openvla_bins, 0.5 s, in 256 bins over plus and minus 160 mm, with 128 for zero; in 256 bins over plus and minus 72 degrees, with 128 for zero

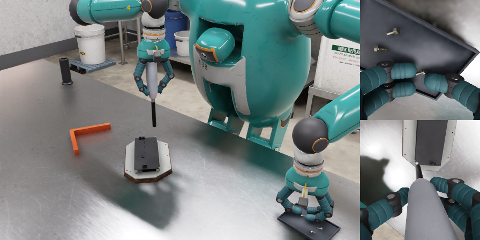R -76 -89 1059, -4 89 45, -97 7 -23, 18, tips 0 -17 143, 12 19 145, -12 16 145. L 288 223 865, 12 82 56, -90 -14 40, 8, tips 0 13 129, 12 -12 130, -12 -12 131. Base. Camera 608, -1 -88 -47

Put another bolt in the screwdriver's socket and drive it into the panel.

128 128 128 128 128 128 7 128 128 128 128 128 128 128 128 128 128 126 127 128 128 128 0 128 124 128 128 132 128 128 132 128 128 128 128
